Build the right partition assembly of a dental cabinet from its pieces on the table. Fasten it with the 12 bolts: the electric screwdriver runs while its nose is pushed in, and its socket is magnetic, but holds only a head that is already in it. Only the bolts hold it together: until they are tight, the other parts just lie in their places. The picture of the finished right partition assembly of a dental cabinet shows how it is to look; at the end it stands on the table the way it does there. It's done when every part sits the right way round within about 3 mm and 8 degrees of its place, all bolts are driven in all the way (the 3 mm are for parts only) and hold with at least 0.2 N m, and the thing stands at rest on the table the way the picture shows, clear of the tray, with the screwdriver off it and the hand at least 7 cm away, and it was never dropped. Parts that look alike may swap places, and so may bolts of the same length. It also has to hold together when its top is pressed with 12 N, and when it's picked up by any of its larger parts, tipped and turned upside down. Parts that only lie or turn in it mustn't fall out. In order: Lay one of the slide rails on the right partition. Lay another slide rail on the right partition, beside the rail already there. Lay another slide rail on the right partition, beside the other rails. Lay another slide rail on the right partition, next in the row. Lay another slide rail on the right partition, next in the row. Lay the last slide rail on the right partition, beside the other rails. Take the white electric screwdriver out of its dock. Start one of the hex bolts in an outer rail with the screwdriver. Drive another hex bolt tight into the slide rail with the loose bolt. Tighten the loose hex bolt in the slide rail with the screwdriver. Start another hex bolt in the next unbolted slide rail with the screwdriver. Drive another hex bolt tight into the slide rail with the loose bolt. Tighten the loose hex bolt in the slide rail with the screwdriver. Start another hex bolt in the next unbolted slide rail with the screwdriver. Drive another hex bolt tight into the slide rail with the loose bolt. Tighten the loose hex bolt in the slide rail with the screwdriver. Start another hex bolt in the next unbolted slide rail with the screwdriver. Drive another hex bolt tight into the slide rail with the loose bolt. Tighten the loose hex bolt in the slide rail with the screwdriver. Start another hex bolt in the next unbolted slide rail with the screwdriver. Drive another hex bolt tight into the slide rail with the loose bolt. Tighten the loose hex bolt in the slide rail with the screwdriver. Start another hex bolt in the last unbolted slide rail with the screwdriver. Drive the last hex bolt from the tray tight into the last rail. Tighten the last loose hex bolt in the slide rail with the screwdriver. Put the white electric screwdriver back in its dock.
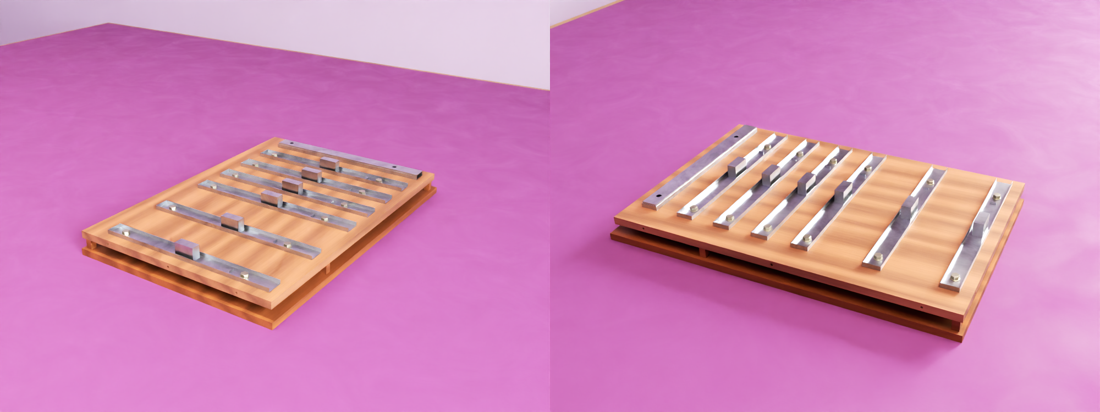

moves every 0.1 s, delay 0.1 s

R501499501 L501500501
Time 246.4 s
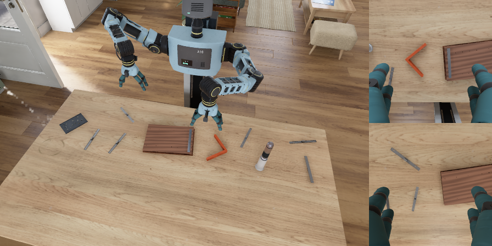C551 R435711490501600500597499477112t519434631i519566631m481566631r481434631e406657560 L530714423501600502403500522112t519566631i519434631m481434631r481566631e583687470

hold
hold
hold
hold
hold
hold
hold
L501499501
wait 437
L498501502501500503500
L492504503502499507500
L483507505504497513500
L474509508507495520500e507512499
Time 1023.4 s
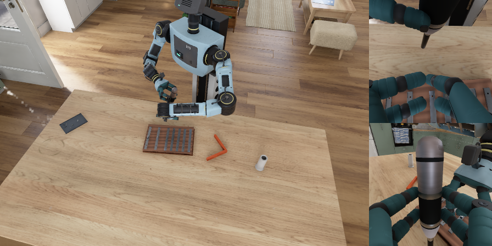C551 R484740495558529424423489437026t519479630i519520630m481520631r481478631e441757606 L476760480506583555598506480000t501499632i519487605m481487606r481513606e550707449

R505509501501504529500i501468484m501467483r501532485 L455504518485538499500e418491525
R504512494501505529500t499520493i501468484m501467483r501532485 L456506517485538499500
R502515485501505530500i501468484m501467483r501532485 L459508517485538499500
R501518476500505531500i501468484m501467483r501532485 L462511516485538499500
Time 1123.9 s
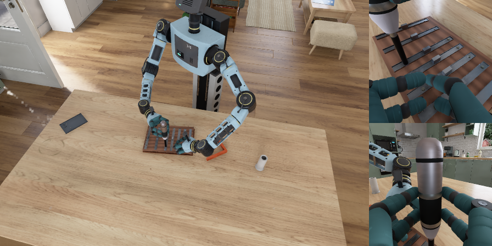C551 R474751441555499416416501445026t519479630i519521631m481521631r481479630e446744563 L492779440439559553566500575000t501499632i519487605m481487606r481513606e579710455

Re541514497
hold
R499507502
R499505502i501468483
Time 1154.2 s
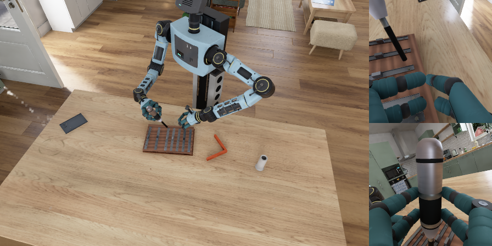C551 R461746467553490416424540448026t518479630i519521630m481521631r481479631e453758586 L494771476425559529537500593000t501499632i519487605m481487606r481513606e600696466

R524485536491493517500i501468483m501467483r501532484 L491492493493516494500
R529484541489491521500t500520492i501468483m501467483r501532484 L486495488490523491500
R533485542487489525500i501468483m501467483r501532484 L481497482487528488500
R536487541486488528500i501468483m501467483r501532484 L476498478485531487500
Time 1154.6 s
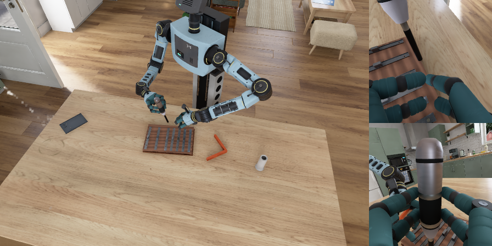C551 R469741478560493420423519440026t518479630i519521630m481521631r481479631e452759594 L491769474436567538555504584000t501499632i519487605m481487606r481513606e597698463

R535491535485488530500i501468483m501467483r501532484 L472497475484532486500e445526472
R533494528484487530500i501468483m501467483r501532484 L468497473484533486500
R530498519484487531500i501468483m501467483r501532484 L466497472484534486500
R527502511484487531500i501468484m501467483r501532484 L465497471484534486500
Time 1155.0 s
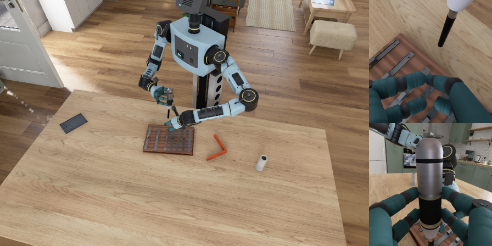C551 R481739489571503430431483430026t518478630i519520630m481521631r481479631e449759601 L482769466463582544582506557000t501499632i519487605m481487606r481513606e581707455

R523507501485487531500i501468484m501467483r501532484 L464496471484535486500
R519511493485487531500i501468484m501467483r501532484 L464496472484535486500
R515516484485487531500i501468484m501467483r501532484 L465497474483535486500
R510520476485487531500i501468484m501467483r501532484 L467498475483535486500
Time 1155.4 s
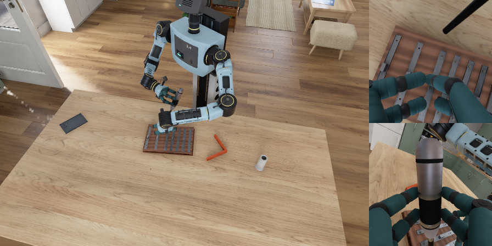C551 R489742489577518439454450427026t518478630i519520630m481521631r481479631e444757596 L471769456494592538598498520000t501499632i519487605m481487606r481513606e554710450

R506522469485488531500i501468484m501467483r501532484 L471498478483535486500
R502524464485488530500i501468484m501467483r501532484 L474498481484534487500
R500522465487490525500i501468484m501467483r501532484 L480498487486530488500
R498518469490492520500i501468484m501467483r501532484 L486498491488525491500e458489519
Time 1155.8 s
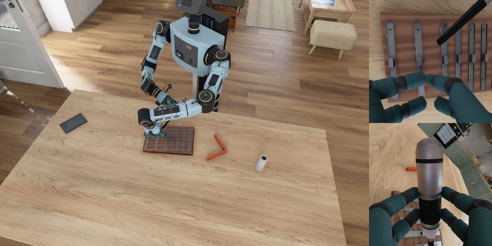C551 R492750479576534445485427434026t518478630i519520630m481521631r481479631e441753583 L462769448520596519597483483000t501499632i519487605m481487606r481513606e529708454

R498511480494496513500i501468484m501467483r501532484 L492499496491517494500
Ri501468484m501467483r501532484
R499502497i501468484m501467483r501532484 L499500500
Ri501468484m501467483r501532484 L500499501
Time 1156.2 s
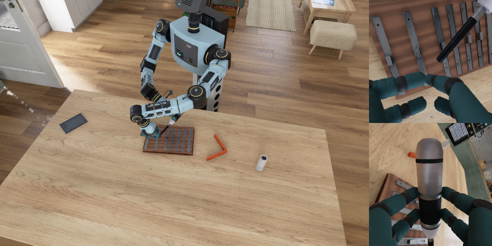C551 R491755472574541447500421438026t518478630i519520630m481521631r481479631e441749575 L460769446529595506591474467000t501499632i519487605m481487606r481513606e519705459

Ri501468484m501467483r501532484
Ri501468484m501467483r501532484
Ri501468484m501467483r501532484
Ri501468484m501467483r501532484 B501499500
Ri501468484m501467483r501532484 B503496500
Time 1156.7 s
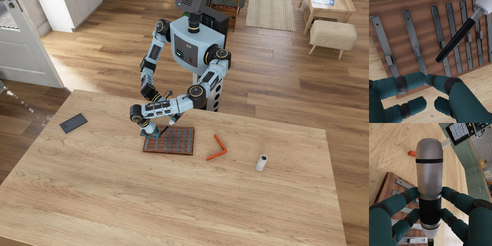C551 R491755472573542446500421438026t518478630i519520630m481521631r481479631e441749575 L460769446529596505591474467000t501499632i519487605m481487606r481513606e518705459

Ri501468484m501467483r501532484 B507490500
Ri501468484m501467483r501532484 B511483500
Ri501468484m501467483r501532484 B515477500
Ri501468484m501467483r501532484 B519472500
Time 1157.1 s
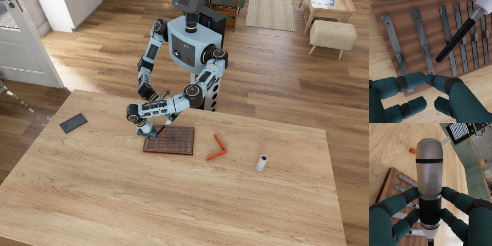C551 R485755473573542446500421438026t518478630i519520630m481521631r481479631e436749576 L454769447529596505591474467000t501499632i519487605m481487606r481513606e513705460

R500498502i501468484m501467483r501532484 B522467500
Ri501468484m501467483r501532484 B525462501
Ri501468484m501467483r501532484 B529458501
Ri501468484m501467483r501533484 B532454500
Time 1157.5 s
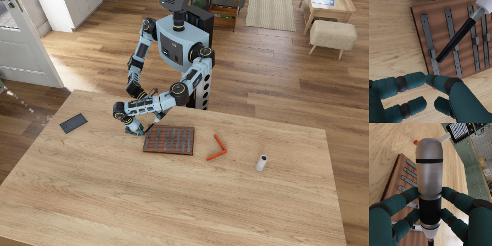C551 R467755477573542446500421438026t518478630i519520630m481521631r481479631e420749580 L436769451529596505591474467000t501499632i519487605m481487606r481513606e496705464

Ri501468484m501467483r501533484 B533450500
Ri501468484m501467483r501533484 B535447500
Ri501468484m501467483r501533484 B537445500
Ri501468484m501467483r501533484 B539443501
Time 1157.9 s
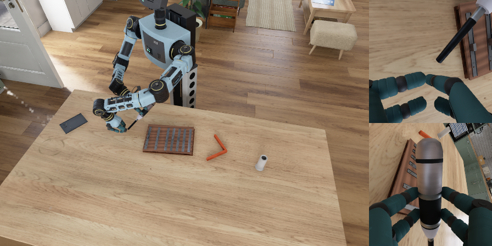C551 R440755483573542446500421438026t518478630i519520630m481521631r481479631e394749585 L409769457529596505591474467000t501499632i519487605m481487606r481513606e471705469

Ri501468484m501467483r501533483 B539441501
Ri501468484m501467483r501533483 B539441500
Ri501468484m501467483r501533483 B539442500
Ri501468484m501467483r501533483 B539442500
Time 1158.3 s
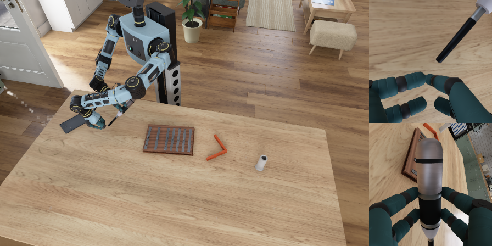C551 R410755490574542447500421438026t518478630i519520630m481521631r481479631e364749592 L378769464529596505591474467000t501499632i519487605m481487606r481513606e441705476

Ri501468484m501467483r501533483 B538443501
Ri501468484m501467483r501533483 B537446501
Ri501468484m501467483r501533483 B535449500
Ri501469484m501467483r501533483 B533451500
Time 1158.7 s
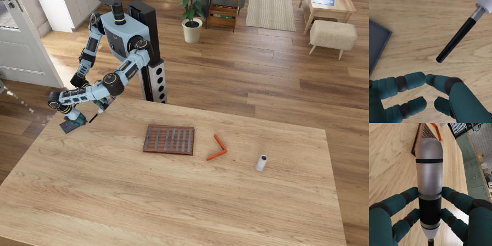C551 R381755496574541447500421439026t518478630i519520630m481521631r481479631e334749598 L349769470529595505591474467000t501499632i519487605m481487606r481513606e412705482

Ri501469484m501467483r501533483 B530455501
Ri501469484m501467483r501533483 B527460501
Ri501469484m501467483r501533483 B524464500
Ri501469484m501467483r501533483 B521469500
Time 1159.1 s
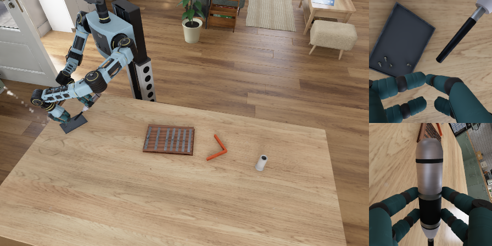C551 R358755501574541447500421439026t518478630i519520630m481521631r481479631e310749603 L327769475529595505591474468000t501499632i519487605m481487606r481513606e388704487

Ri501469484m501467483r501533483 B517475500
Ri501469484m501467483r501533483 B513480500
Ri501469484m501467483r501533483 B509486500
Ri501469484m501467483r501533483 B505492500
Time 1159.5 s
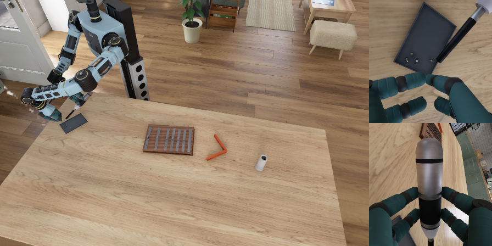C551 R346755504574541447500421438026t518478630i519521630m481521631r481479631e297749606 L314769477529595505591474468000t501499632i519487605m481487606r481513606e374704490

Ri501469484m501467483r501533483
Ri501469484m501467483r501533483
Ri501469484m501467483r501533483
Ri501469484m501467483r501533483
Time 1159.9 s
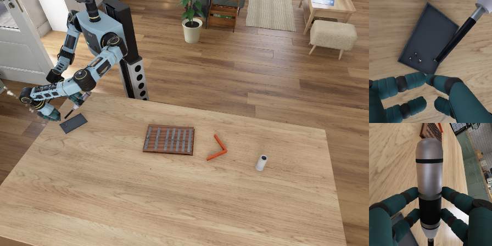C551 R345755504574542447500421438026t518478630i519521630m481521631r481479631e294749607 L314769478529596505591474468000t501499632i519487605m481487606r481513606e372704491

Ri501469484m501467483r501533483
Ri501469484m501467483r501533483
Ri501469484m501467483r501533483
Ri501469484m501467483r501533483
Ri501469484m501467483r501533483
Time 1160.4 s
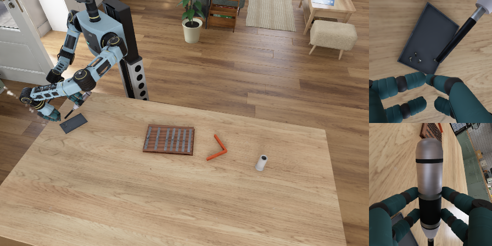C551 R345755504574542447500421438026t518478630i519521630m481521631r481479631e294749606 L313769478529596505591474468000t501499632i519487605m481487606r481513606e372705491

Ri501469485m501467483r501533483
Ri501469485m501467483r501533483
Ri501469485m501467483r501533483
Ri501469485m501467483r501533483
Ri501469485m501467483r501533483
Ri501469485m501467483r501533483
Ri501469485m501467483r501533483
Ri501469485m501467483r501533483
Ri501469485m501467483r501533483
Ri501469485m501467483r501533483
Ri501469485m501467483r501533483
Ri501469485m501467483r501533483
Ri501469485m501467483r501533483
Ri501469485m501467483r501533483
Ri501469485m501467483r501533483
Ri501469485m501467483r501533483
Ri501469485m501467483r501533483
R500501502i501469485m501467483r501533483 L500502502
R498511503i501469485m501467483r501533483 L499513503
R496522505i501469485m501467483r501533483 L498525505
R495530506499500501500i501469485m501467483r501533483 L496536506500501500500
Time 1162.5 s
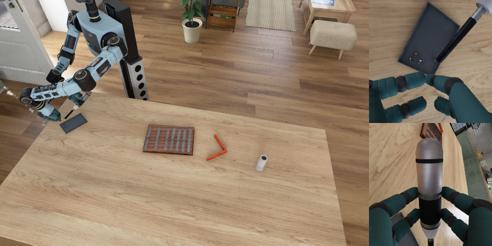C551 R345756504574542447500421438026t518478630i519521630m481521631r481479631e294749607 L313771478529596505591474468000t501499632i519487605m481487606r481513606e372705491

R495531507i501469485m501467483r501533483 L495540506
R497526506500501501500i501469485m501467483r501533483 L496534505
R499519504i501469485m501467483r501533483 L498525504
R500513502i501469485m501467483r501533483 L499517502
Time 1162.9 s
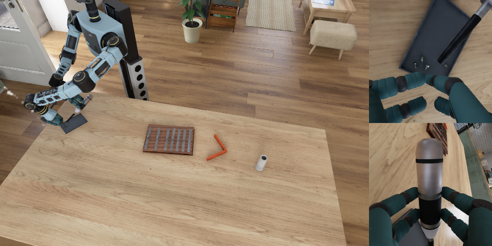C551 R343766505573542446500421439026t518478630i519521630m481521631r481479631e296751610 L312783479530595506591474467000t501499632i519487605m481487606r481513606e368711495

R500509501i501469485m501467483r501533483 L500512502
R500505501i501469485m501467483r501533483
Ri501469485m501467483r501533483
Ri501469485m501467483r501533483
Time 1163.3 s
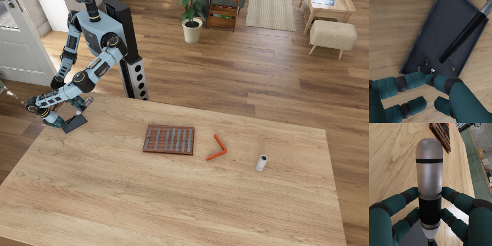C551 R343770506573542446500421439026t518478630i519521630m481521631r481479631e297752611 L311788480529595506591474467000t501499632i519487605m481487606r481513606e366713497

Ri501469485m501467483r501533483
Ri501469485m501467483r501533483
Ri501469485m501467483r501533483
Ri501469485m501467483r501533483
R501499502i501469485m501467483r501533482 L502499502
R502499503i501469485m501467483r501533482 L503499503
R504499504i501469485m501467483r501533482 L505499504
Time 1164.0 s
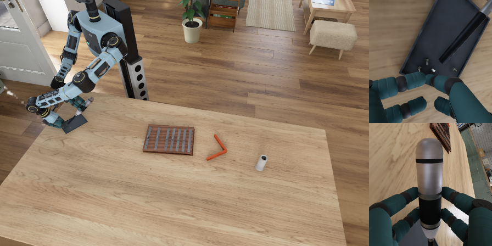C551 R343770506573542446500421438026t518478630i519521630m481521631r481479631e297752611 L311788480529596505591474467000t501499632i519487605m481487606r481513606e366713497

R504498504i501469485m501467483r501533483 L505499505
R504499504i501469485m501467483r501533483 L505499505
R504499505i501469485m501467483r501533483 L505499505
R504498505i501469485m501467483r501533483 L505499504
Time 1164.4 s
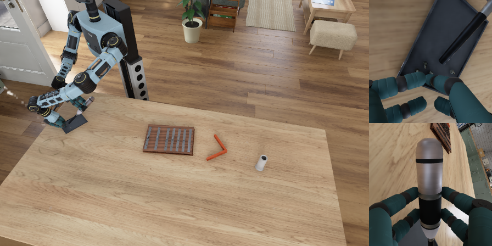C551 R344770507573542446500421439026t518478630i519521630m481521631r481479631e297752611 L312788481529596505591474467000t501499632i519487605m481487606r481513606e368713496

R504497504i501469485m501467483r501533483 L505498504
R502495503i501469486m501467484r501533483 L503495503
R500493501i501469486m501467484r501533483 L501493501
R497488499i501469485m501467483r501533483 L498488499
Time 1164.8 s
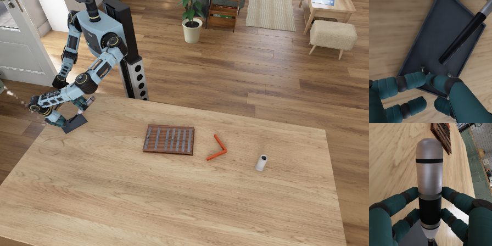C551 R345770508573542446500421438026t518478630i519521630m481521631r481479631e297753612 L314788482529596505591474467000t501499632i519487605m481487606r481513606e370713494

R495483497i501469485m501467484r501533483 L495483497
R495483497i501469485m501467484r501533483 L494483496
R496488498i501469485m501467484r501533483
R498493499i501469485m501467484r501533483 L499494500
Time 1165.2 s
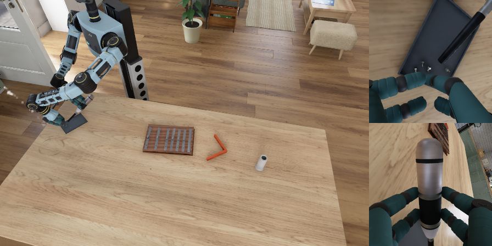C551 R344766507573542446500421438026t518479630i519521631m481521631r481479631e296751611 L312783480529596505591474467000t501499632i519487605m481487606r481513606e369712494

Ri501469485m501467484r501533483
Ri501469485m501467484r501533483
Ri501469485m501467484r501533483
Ri501469485m501467484r501533483
Ri501469485m501467484r501533483
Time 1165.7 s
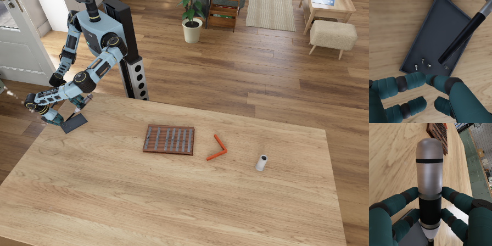C551 R343764506573542446500421438026t518479630i519521631m481521631r481479631e295751610 L312782480529596505591474467000t501499632i519487605m481487606r481513606e369711494

Ri501469485m501467484r501533483
Ri501469485m501467484r501533483
Ri501469485m501467484r501533483
Ri501469485m501467484r501533483
Ri501469485m501467483r501533482
Ri501469485m501467483r501533482
Ri501469485m501467484r501533483
Ri501469485m501467484r501533483
Ri501469485m501467484r501533483
Ri501469485m501467484r501533483
Ri501469485m501467484r501533483
Ri501469485m501467484r501533483
Ri501469485m501467484r501533483
Ri501469485m501467483r501533482
Ri501469485m501467483r501533482
Ri501469485m501467484r501533483
Ri501469485m501467484r501533483
Ri501469485m501467484r501533483
R499499503499498500500i501469485m501467483r501533482 L501497501500499500500
R493499509499492500500i501469485m501467483r501533482 L501487502500493500500
R485500516500485500500i501469485m501467484r501533483 L501478503500486500500e503489495
R474501524500476500500i501469485m501467484r501533483 L501473504500476500500
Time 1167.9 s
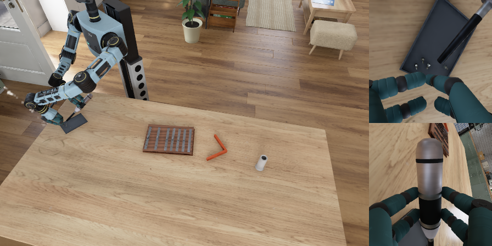C551 R342764508575542450503421439026t518479630i519521631m481521631r481479631e295751610 L312780480529596507592474470000t501499632i519487605m481487606r481513606e369711494

R465502529500469500500i501469485m501467484r501533483 L502476505500469500500
R458502531500465500500i501469485m501467483r501533482 L501491506500465500500
R457501528499465500500i501469485m501467483r501533482 L502507506500465500500
R462500521499469500500i501469485m501467484r501533483 L502520505500469499500
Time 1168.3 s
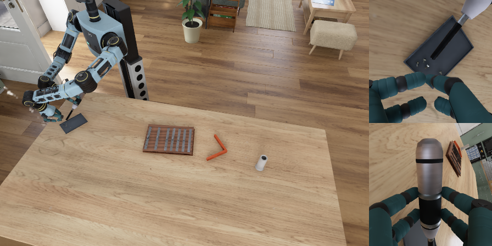C551 R331766517588542478524421443026t518479630i519521631m481521631r481479631e290745606 L312774481525596515597474504000t501499632i519487605m481487606r481513606e372708491

R471499515500476500500i501469485m501467484r501533483 L502525504500476500500
R483498509500485500500i501469485m501467484r501533483 L501518503500485500500
Ri501469485m501467484r501533483
Ri501469485m501467484r501533483 L501502502
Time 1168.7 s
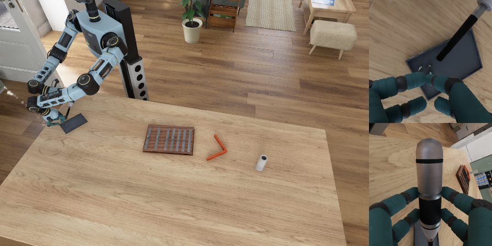C551 R321766522591542500536421451026t518479630i519521631m481521631r481479631e287737597 L312781482521595521592474528000t501499632i519487605m481487606r481513606e374712491

Ri501469485m501467484r501533483
Ri501469485m501467484r501533483
Ri501469485m501467484r501533483
Ri501469485m501467483r501533482
Ri501469485m501467483r501533482
Ri501469485m501467484r501533483
Ri501469485m501467484r501533483
Ri501469485m501467484r501533483
Ri501469485m501467484r501533483
Ri501469485m501467483r501533482
Ri501469485m501467483r501533482
Ri501469485m501467484r501533483
Ri501469485m501467484r501533483
Ri501469485m501467484r501533483
Ri501469485m501467483r501533482
Ri501469485m501467483r501533482
Ri501469485m501467484r501533483
Ri501469485m501467484r501533483
Ri501469485m501467484r501533483
R501504499i501469485m501467483r501533482 L501505501
R502512495500501499500i501469485m501467483r501533482 L502513500
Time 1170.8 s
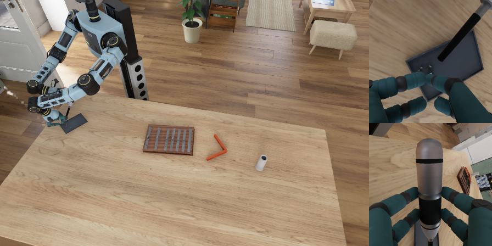C551 R321766523591542501537421452026t518479630i519521631m481521631r481479631e287736595 L312782482520596522592474529000t501499632i519487605m481487606r481513606e375712491

R503516493i501469485m501467484r501533483 L502517500
R502516494i501469485m501467484r501533483 L502516500
R501512497i501469485m501467484r501533483 L501512500
R500508499i501469485m501467483r501533482 L501509501
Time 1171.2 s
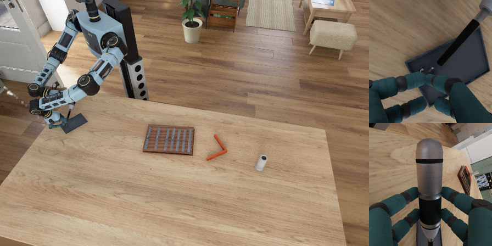C551 R322771520591541501536420451026t518479630i519521631m481521631r481479631e290735592 L312786482520595522592474529000t501499632i519487605m481487606r481513606e373714493

R500505501i501469485m501467483r501533482 L501506502
R500504501i501469485m501467484r501533483 L501505502
Ri501469485m501467484r501533483 L501504501
R501502501i501469485m501467484r501533483 L501504501
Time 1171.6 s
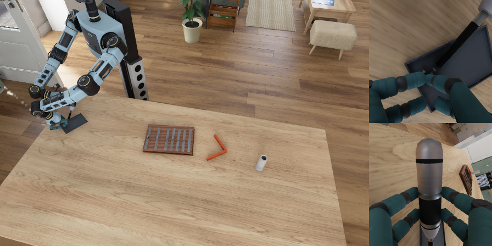C551 R322773520591541501536420451026t518479630i519521631m481521631r481479631e291735591 L312789482520596522592474529000t501499632i519487605m481487606r481513606e373716493

Rm501467484r501533483 L501505501
R500501501m501467484r501533483 L501505501500499500500
Ri501469486m501467484r501533483
Rt500521492i501469486m501467484r501533483
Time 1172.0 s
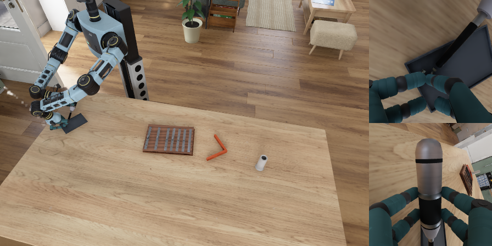C551 R322774520591541501536420452026t518478630i519520631m481521631r481479631e291735590 L312789482520596522592474529000t501499632i519487605m481487606r481513606e372716494

R500500500501500500500i501469486m501467484r501533483
Ri501469485m501467483r501533483 Lt500500501
Ri501469485m501467483r501533483
R500499501i501469485m501467483r501533483
